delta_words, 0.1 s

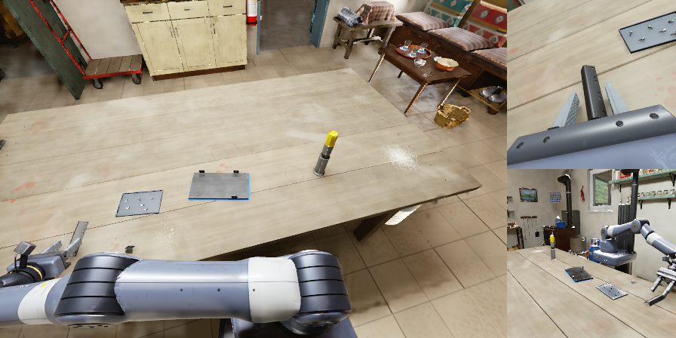R -569 654 227, -11 59 80, 99 0 13, 48. Base. Camera 689, 0 78 62, 100 0 0

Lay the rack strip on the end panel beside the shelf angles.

R left 1 down 7 away 11 B500500500
